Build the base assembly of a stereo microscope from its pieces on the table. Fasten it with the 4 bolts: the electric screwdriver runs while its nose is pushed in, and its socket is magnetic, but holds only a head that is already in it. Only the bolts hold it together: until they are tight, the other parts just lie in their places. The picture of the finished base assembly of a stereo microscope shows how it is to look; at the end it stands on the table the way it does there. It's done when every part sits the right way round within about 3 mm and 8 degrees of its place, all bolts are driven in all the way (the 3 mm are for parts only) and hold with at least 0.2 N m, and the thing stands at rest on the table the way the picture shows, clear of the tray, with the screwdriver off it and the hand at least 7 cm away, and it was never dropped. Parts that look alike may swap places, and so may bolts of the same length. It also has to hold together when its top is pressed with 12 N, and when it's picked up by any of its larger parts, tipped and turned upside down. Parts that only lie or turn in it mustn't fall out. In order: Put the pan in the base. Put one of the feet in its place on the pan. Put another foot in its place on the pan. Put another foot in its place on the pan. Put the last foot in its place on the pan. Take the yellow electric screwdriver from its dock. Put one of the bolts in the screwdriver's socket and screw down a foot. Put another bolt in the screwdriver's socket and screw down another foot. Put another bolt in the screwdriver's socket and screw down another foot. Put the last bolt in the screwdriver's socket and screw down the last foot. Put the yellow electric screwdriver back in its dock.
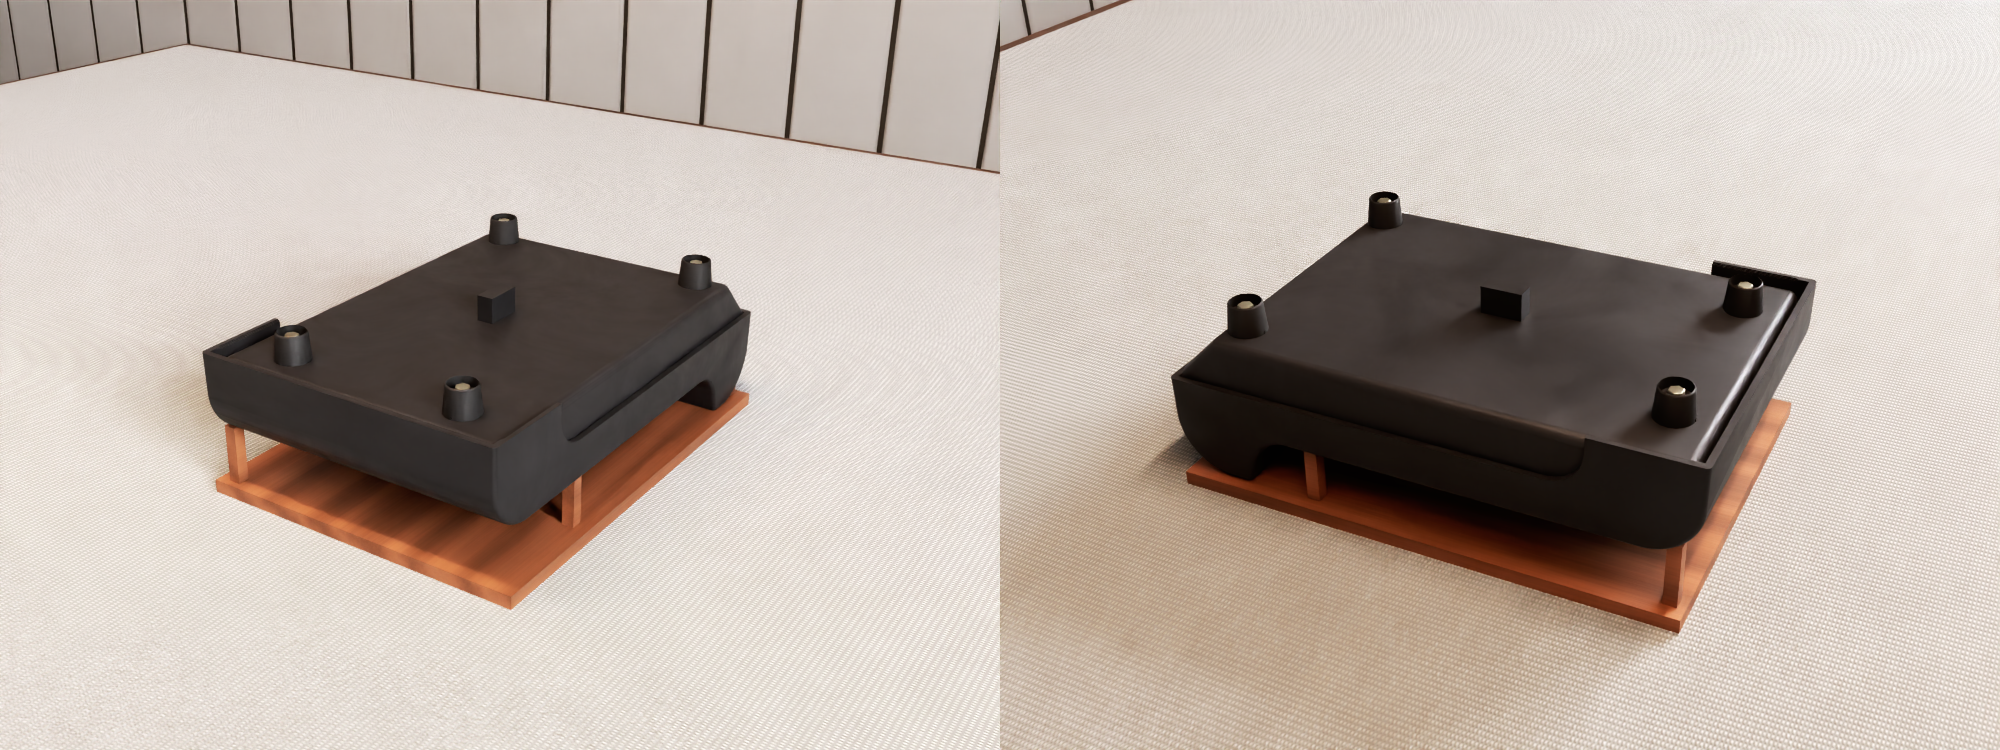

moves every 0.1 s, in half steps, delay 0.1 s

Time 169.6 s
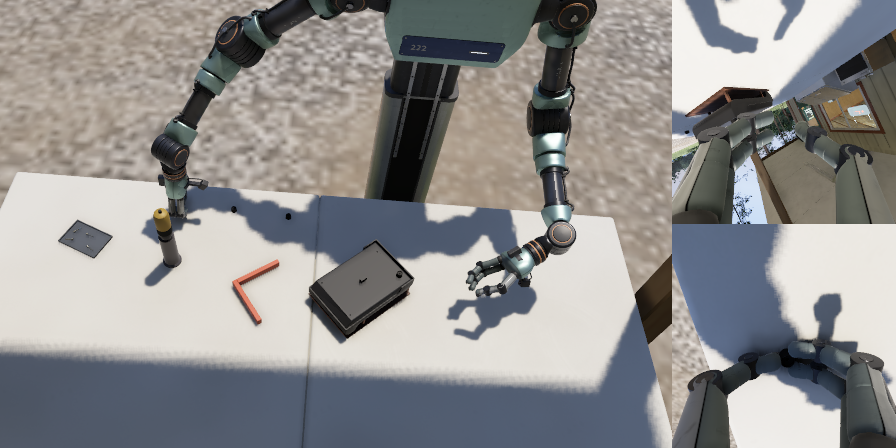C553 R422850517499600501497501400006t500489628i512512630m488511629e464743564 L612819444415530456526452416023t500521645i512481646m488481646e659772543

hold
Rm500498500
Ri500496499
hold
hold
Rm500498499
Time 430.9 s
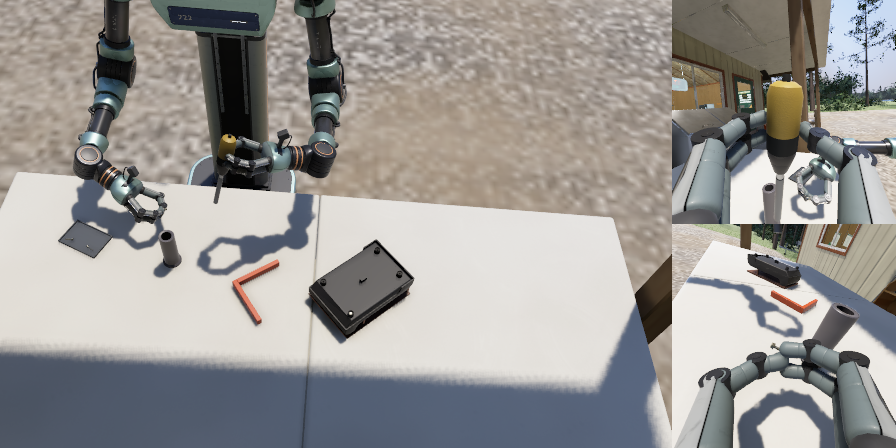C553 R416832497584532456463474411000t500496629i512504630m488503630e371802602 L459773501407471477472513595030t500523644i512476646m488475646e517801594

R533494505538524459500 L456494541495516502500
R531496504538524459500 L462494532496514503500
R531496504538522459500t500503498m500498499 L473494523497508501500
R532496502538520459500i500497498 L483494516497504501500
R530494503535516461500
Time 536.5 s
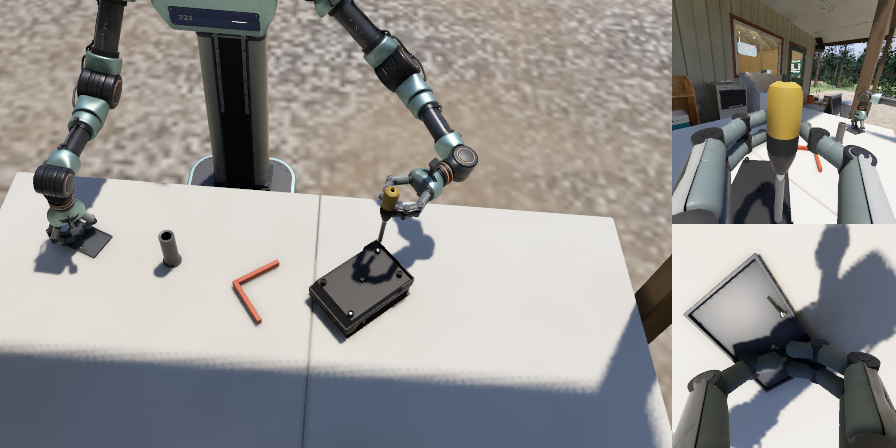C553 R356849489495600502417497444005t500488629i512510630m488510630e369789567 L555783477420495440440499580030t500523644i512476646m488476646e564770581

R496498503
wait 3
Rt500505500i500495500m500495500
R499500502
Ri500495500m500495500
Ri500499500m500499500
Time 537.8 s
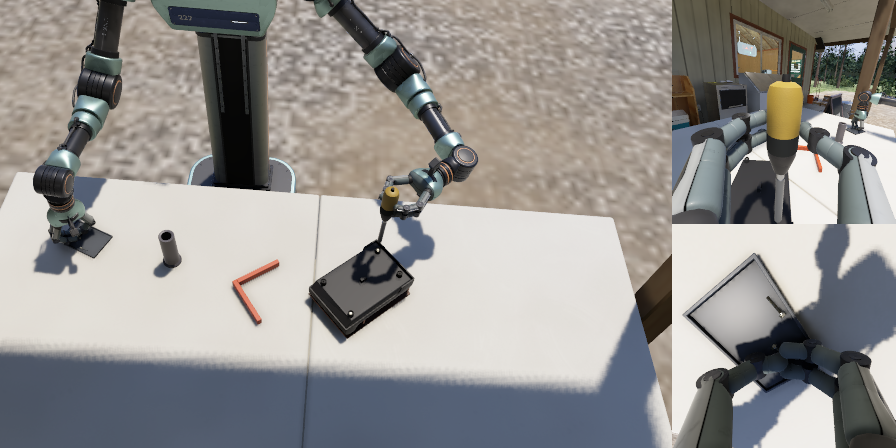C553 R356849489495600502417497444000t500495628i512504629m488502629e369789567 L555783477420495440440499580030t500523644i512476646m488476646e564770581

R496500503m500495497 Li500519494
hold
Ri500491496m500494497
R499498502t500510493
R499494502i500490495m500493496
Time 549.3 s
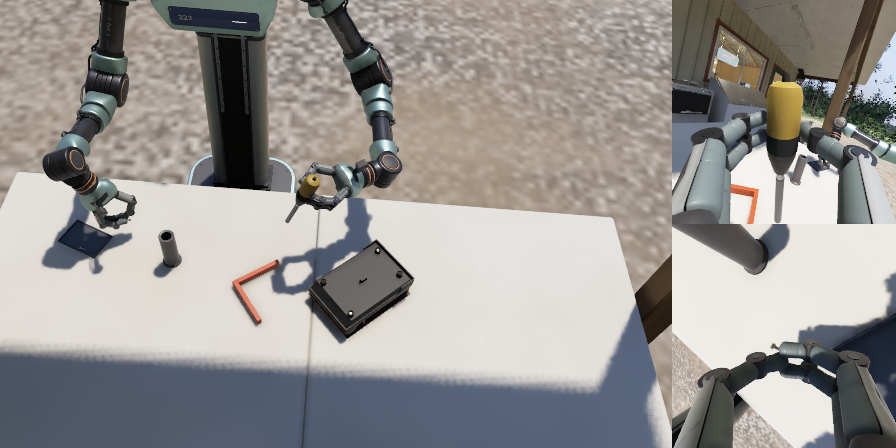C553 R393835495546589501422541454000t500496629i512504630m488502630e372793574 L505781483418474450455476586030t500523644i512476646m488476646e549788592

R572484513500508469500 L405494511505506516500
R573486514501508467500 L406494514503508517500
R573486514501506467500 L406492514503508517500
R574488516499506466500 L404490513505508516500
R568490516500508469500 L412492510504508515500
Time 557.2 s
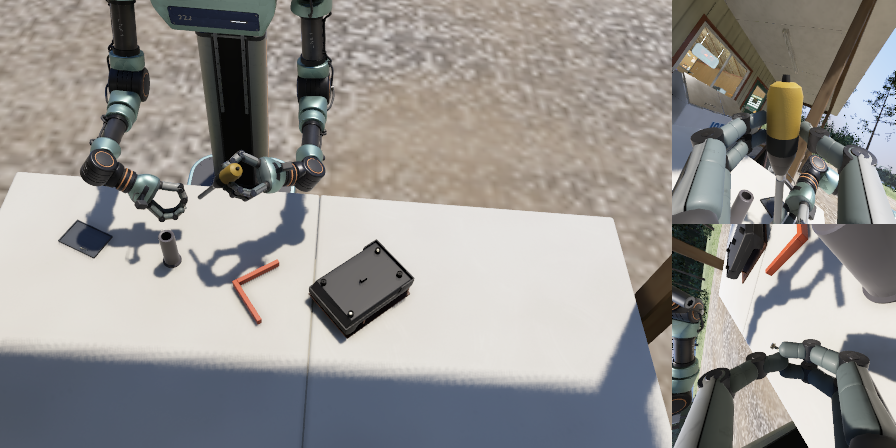C553 R429829501583555494447575461000t500496629i512504630m488502630e383799585 L461778488421456456474460588030t500523644i512476646m488476646e510802593

R502498501503496499500 L488502501498506499500
R500498500505490498500 L479508501495510496500
R500498500506486496500 L470516501493516492500
R498496499507484495500 L462520499491520491500
R498496499509482495500 L457522501492522489500
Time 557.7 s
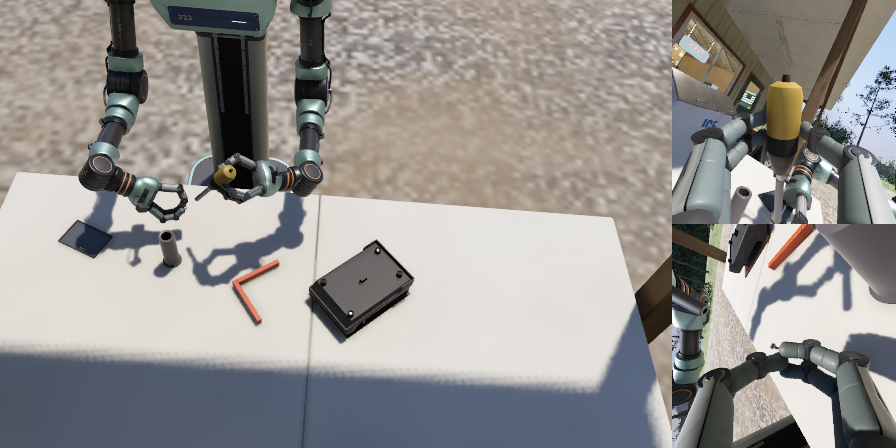C553 R429829501584554501451578461000t500496629i512504630m488502630e383797580 L457781488417458464479463591030t500523644i512476646m488476646e508802589

R500496500508482497500 L458522504494522490500
R502498501506484496500 L464520505493520492500
R501498503505488498500 L475512506495514493500
R499496502503494499500 L485506504498508495500
L492502503499504497500
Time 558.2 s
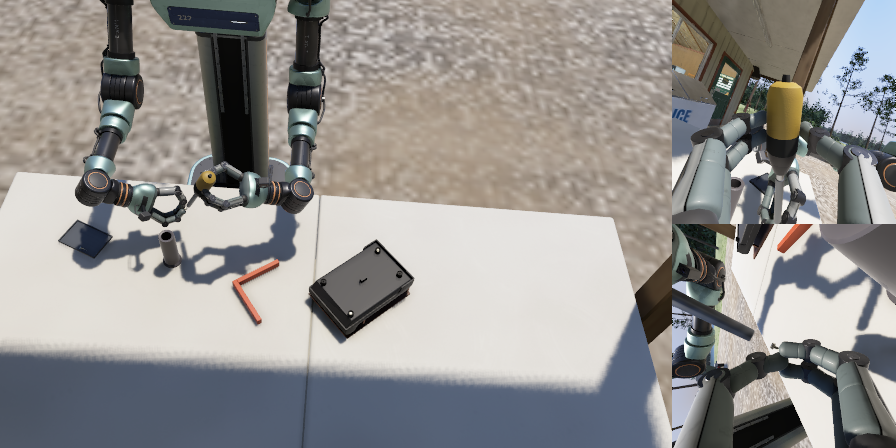C553 R429829501585550518460582460000t500496629i512504630m488502630e383792570 L447788489409463483494470595030t500523644i512476646m488476646e503798578

R501498503500498500500
R501498503
R501498503500500500500
hold
hold
hold
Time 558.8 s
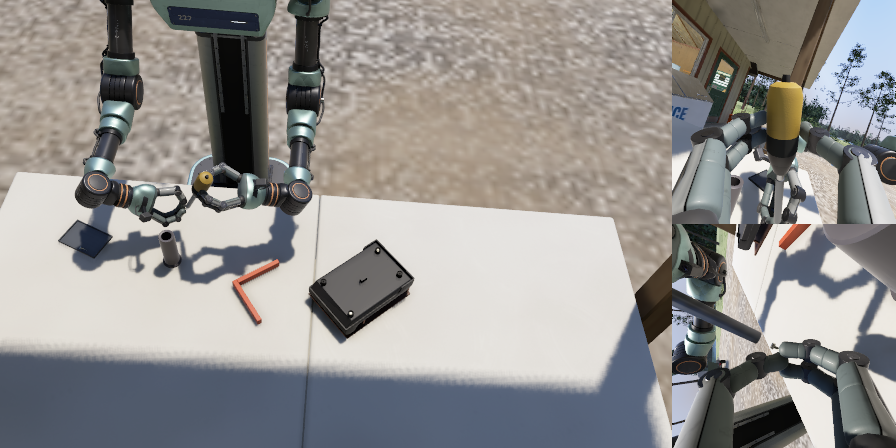C553 R429829501585550519461583460000t500496629i512504630m488502630e383792569 L446788489408464484495471595030t500523644i512476646m488476646e503798577

hold
hold
hold
hold
hold
hold
hold
hold
hold
hold
hold
hold
hold
hold
hold
hold
Lm500519494
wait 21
L496502505
L493508505
L493510505
R499496502 L496506505
L497502505
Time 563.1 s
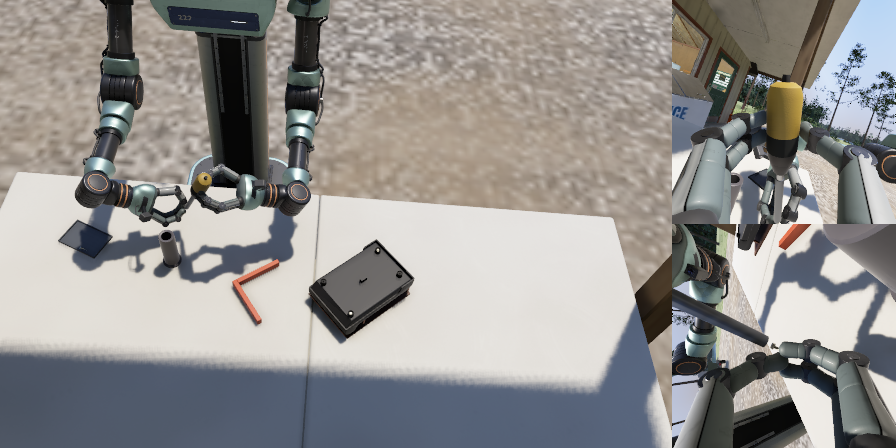C553 R429829501585550519461583460000t500496629i512504630m488502630e383792569 L445790489408464484495471595030t500523644i512476646m488476646e502798577

L497502505
hold
hold
L501498503
L503498504
L503498504
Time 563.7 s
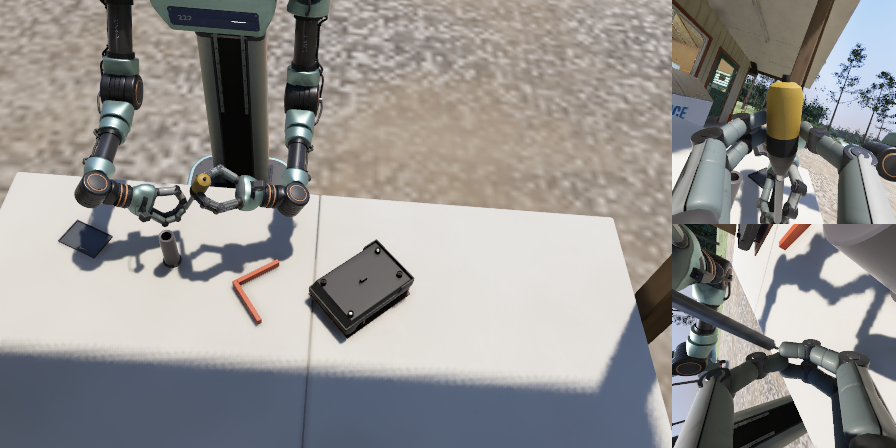C553 R429829501585550519461583460000t500496629i512504630m488502630e382792569 L444791489408464484495471595030t500523644i512476646m488476646e502798578

L503498504
L506502505499498506500
L513506506499496511500
L517508506499494515500
L521510508497494519500
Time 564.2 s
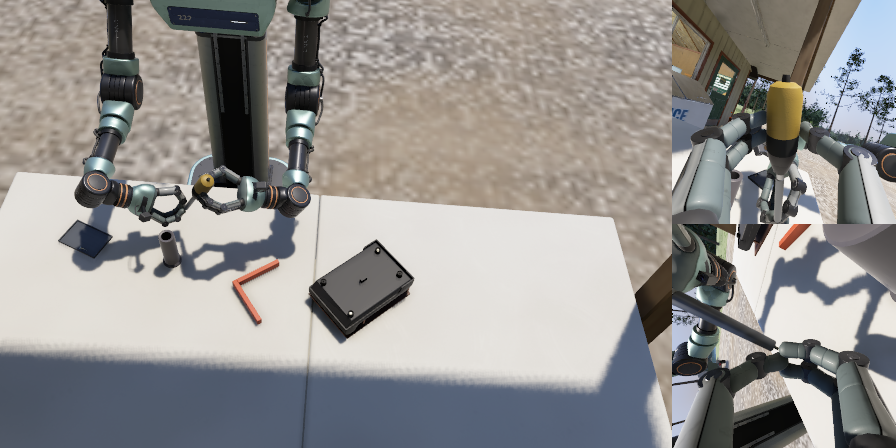C553 R429829501585550519461583460000t500495629i512504630m488502630e382792569 L446792490410460483495471595030t500523644i512476646m488476646e502799578

L521510508497494519500
L516510508498496517500
L510504507499498511500
hold
hold
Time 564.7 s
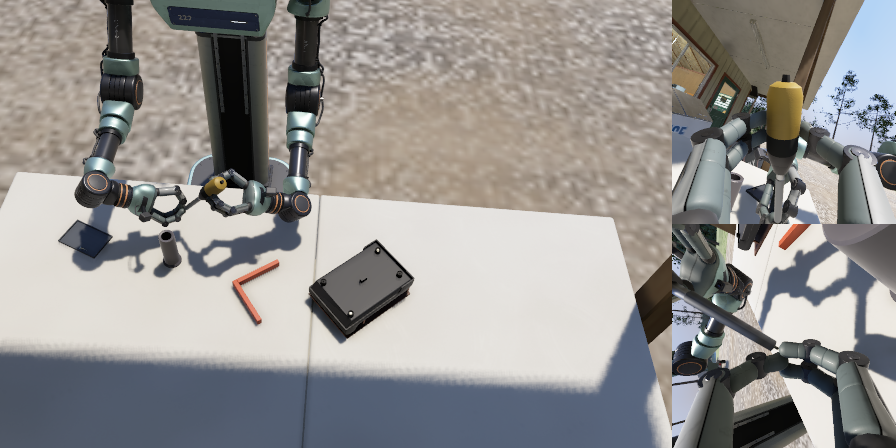C553 R429829501585550519461583460000t500495629i512504630m488502630e382792569 L451795491418447479495471595030t500523644i512476646m488476646e502799579

hold
hold
hold
hold
Li500519494
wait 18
R501498503
Rt500502498i500498498m500500499
Rt500497499i500504499m500505500
Rt500492500i500508500m500509500
Rt500491501i500509501m500509501 Lm500520493
hold
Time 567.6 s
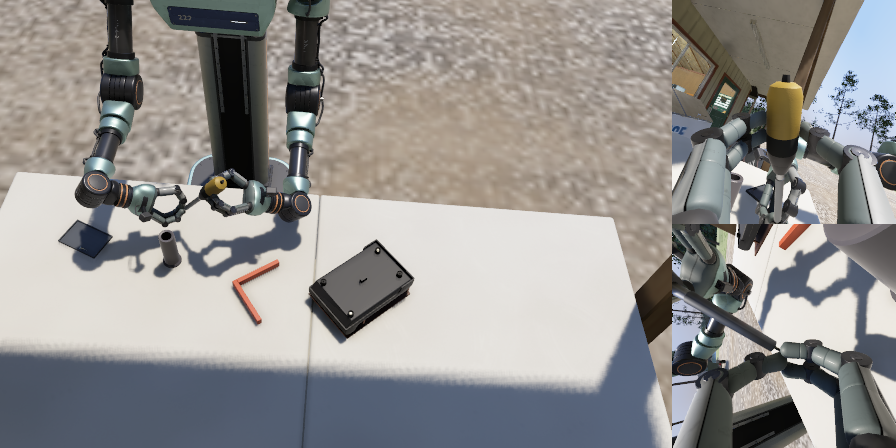C553 R429829501585550519461583460000t500493628i512506629m488506630e383792569 L451795491418447479495471596030t500523644i512476646m488476646e502799578

hold
Ri500501500
hold
hold
hold
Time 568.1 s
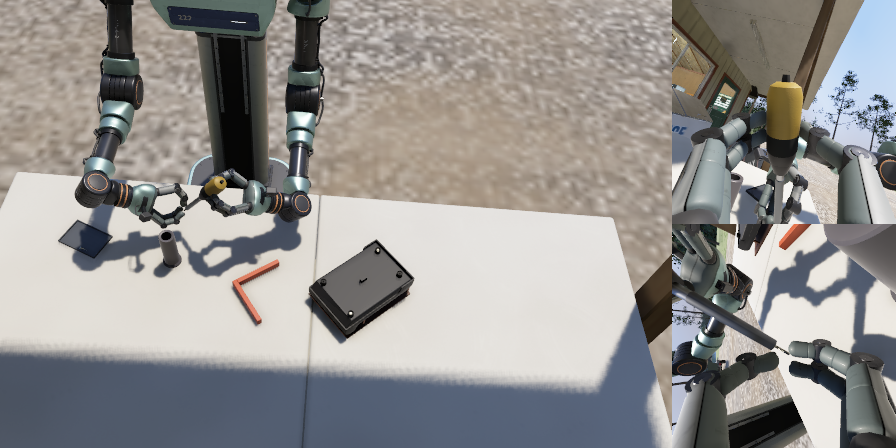C553 R429829501585550519461583460009t500486629i512513631m488512631e383792569 L451795491418447479495471596030t500523644i512476646m488476646e502799578

R496500503 L504490500
R491504505 L511482496
R480500508 L529474487499496497500
R469494514t500501500i500499500 L546470478499492493500
R461486516 L565472467498488486500
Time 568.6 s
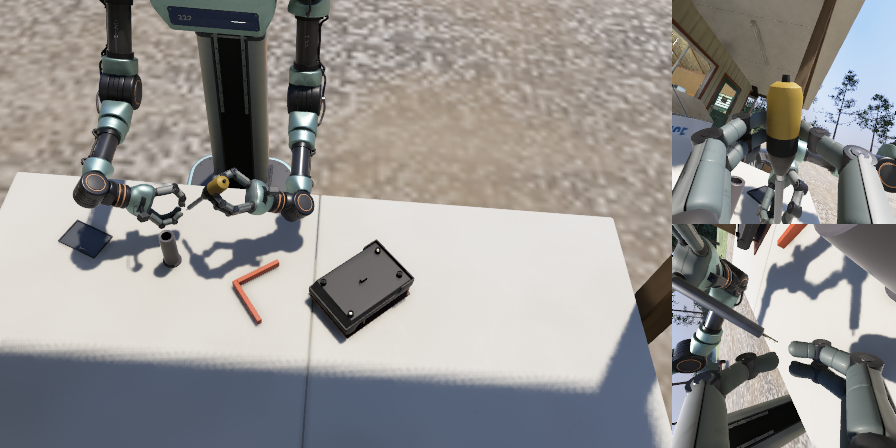C553 R427830501585550519461583460009t500486629i512512631m488512631e381792570 L454792490417448479494471596030t500523644i512476646m488476646e505799578

R455482518m500499500 L575474461498486481500
R451480518 L584476456496482480500
R448478519t500501500i500499500 L582478456496482480500
R446478520 L585478455495482478500
R447480521 L582480456497482479500
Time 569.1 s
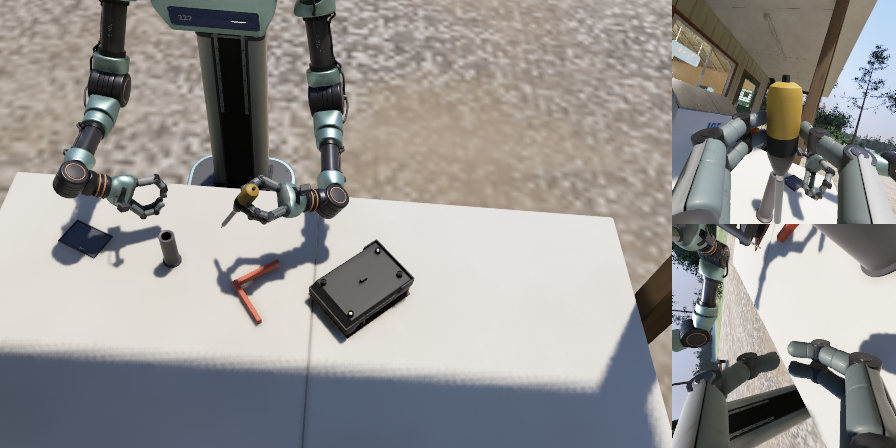C553 R413825506585550519460582459007t500487629i512511631m488511631e370794575 L477786477413464467474477594030t500523644i512476646m488476646e524794575

R454480522 L584478456497480479500
R463482517 L581478457497480479500
R473488514m500499500 L582480456495482478500
R482494509 L581484457497482479500
R491496505 L579484456497482479500
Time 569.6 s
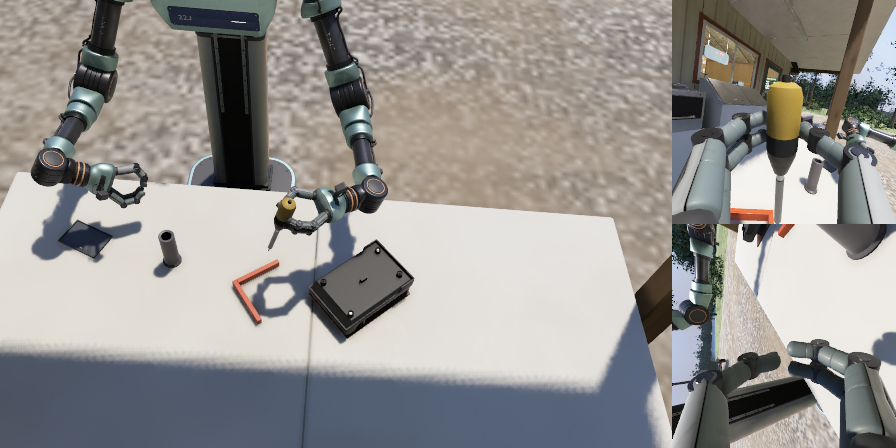C553 R402821510585550519461582459006t500488629i512511630m488511631e362793579 L500782463414481453454488588030t500523644i512476646m488476646e537786569

L582486456495480478500
L575490461496482480500
L561498470499486484500
L537508483499492488500
L512516495
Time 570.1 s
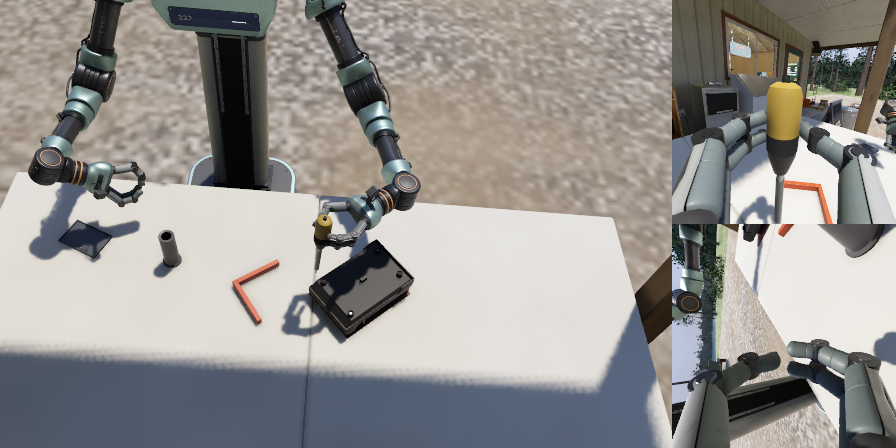C553 R402821510585550519461583460006t500488630i512511630m488510631e362793579 L518781453419494441441498581030t500523644i512476646m488476646e543779564

L497510501
L496502505500498500500
hold
hold
hold
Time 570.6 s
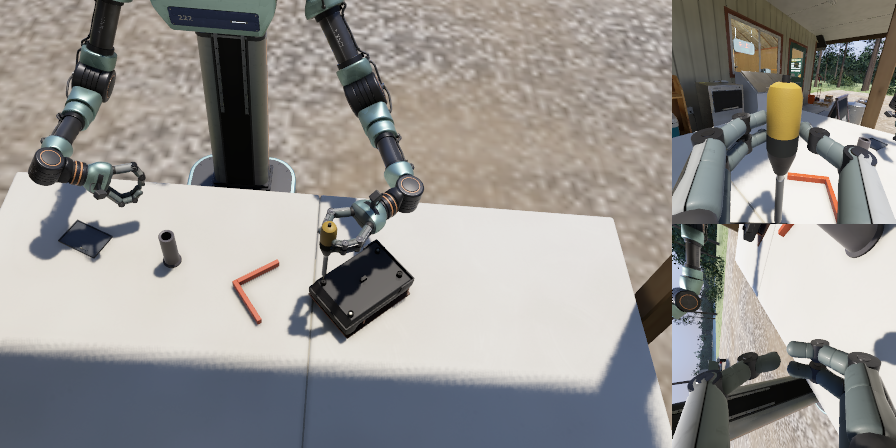C553 R402821510585550519461583460006t500488630i512511630m488510631e362793579 L520785452420495440440500580030t500523644i512476646m488476646e543779564

hold
hold
hold
hold
hold
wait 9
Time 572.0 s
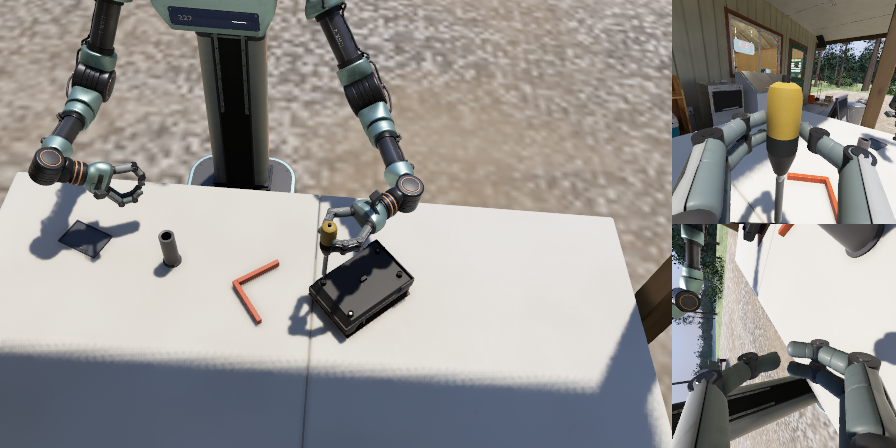C553 R402821510585550519461583460006t500488630i512511630m488510631e362793579 L520784452420495440440500580030t500523644i512476646m488476646e543779563

hold
hold
hold
hold
hold
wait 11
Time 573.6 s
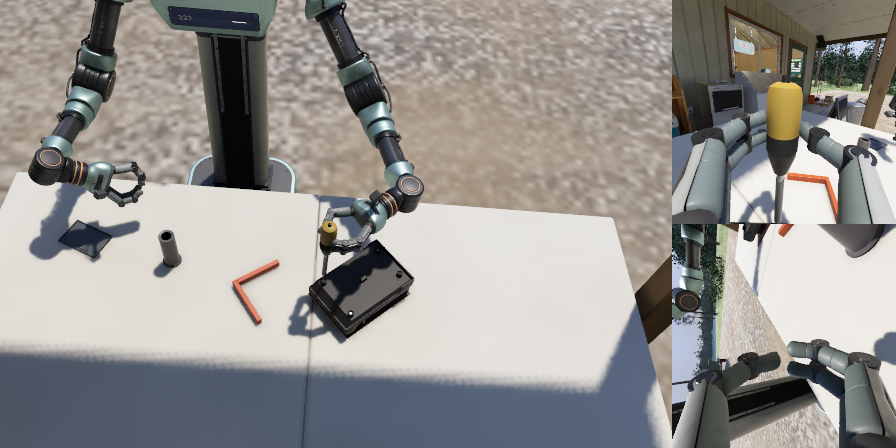C553 R402821510585550519461583460006t500488630i512511630m488510631e362793579 L520784452420495440440500580030t500523644i512476646m488476646e543779563

hold
hold
hold
hold
hold
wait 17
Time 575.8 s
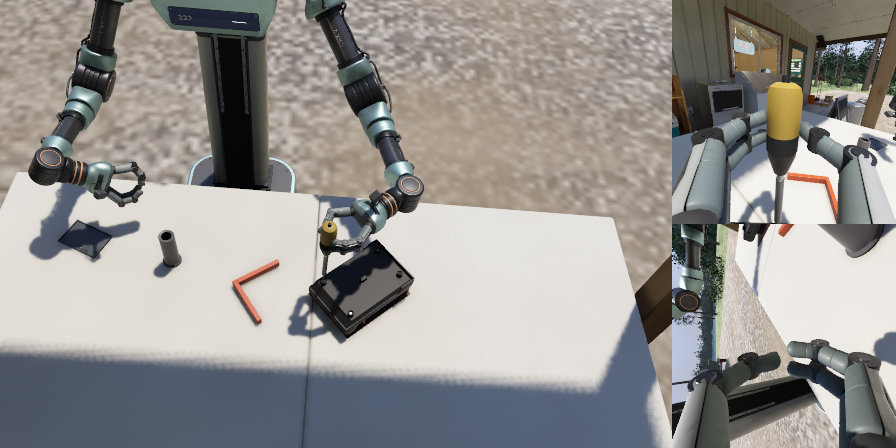C553 R402821510585550519461583460006t500488630i512511630m488510631e362793579 L520784452420495440440500580030t500523644i512476646m488476646e543779563

hold
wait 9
L499496502
L499500502
L499504502
L499508502
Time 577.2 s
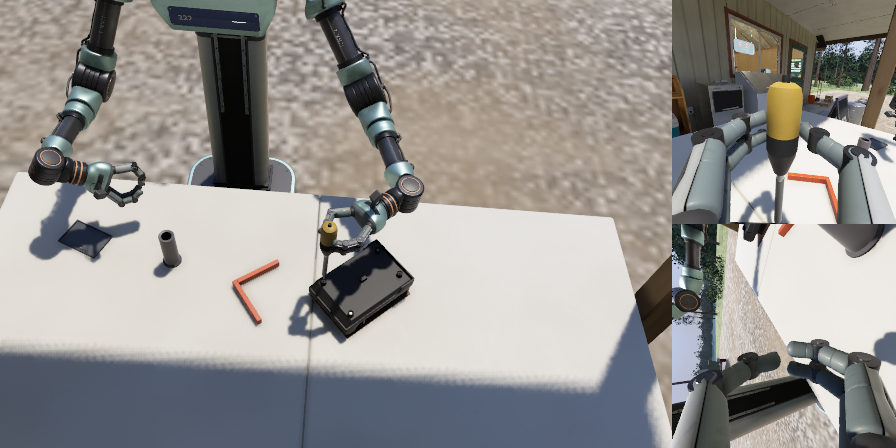C553 R402821510585550519461583460006t500488630i512511630m488510631e362793579 L520785452420495440440500580030t500523644i512476646m488476646e543779563

L498508504
L498506504
L500502504
hold
hold
